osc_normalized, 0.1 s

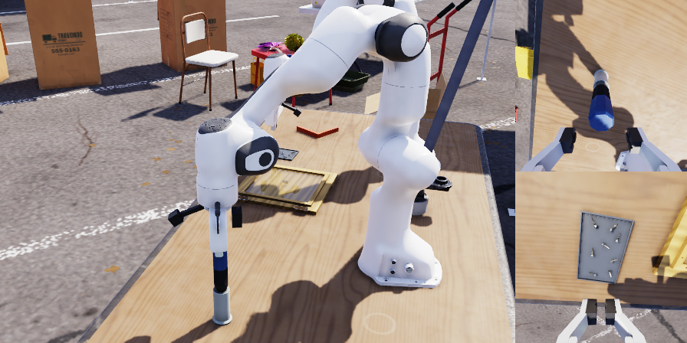R 552 -316 119, 1 0 -100, -6 100 0, 9. L 418 696 220, 1 0 -100, 34 -94 0, 56. Camera 34 1705 901, 25 -87 -43, -96 -28 0

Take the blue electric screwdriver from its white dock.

[-0.032, 0.010, -0.042, -0.002, -0.001, 0.222, 0.76, -0.001, 0.000, -0.042, -0.002, 0.002, 0.023, -0.40]
